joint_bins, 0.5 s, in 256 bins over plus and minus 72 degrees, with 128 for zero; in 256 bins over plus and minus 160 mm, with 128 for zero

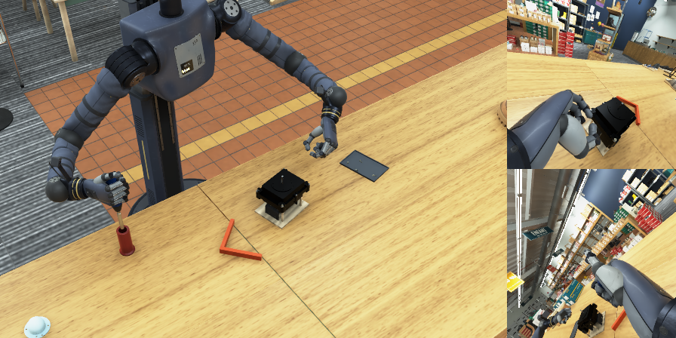R joints -30 31 56 102 138 -69 9, 336 -463 287, 34 94 10, 93 -35 14, 0, tips 67 94 79, 22 39 76, 5 35 73, -11 33 71, -28 42 75. L joints 43 31 -40 84 91 -56 16, 582 54 159, -31 -73 -61, -92 40 0, 4, tips 18 -33 107, 18 -61 108, 6 -43 74, -10 -40 66, -21 -39 60. Torso joints 679. Base. Camera 1391 -1172 1415, -48 56 -67, 76 64 -1

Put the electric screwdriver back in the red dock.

130 124 124 122 126 123 121 0 128 128 128 128 128 128 128 128 128 128 128 128 128 128 128 128 128 128 128 128 128 128 9 128 128 128 128 128 128 128 128 128 128 128 128 128 128 128 128 128 128 128
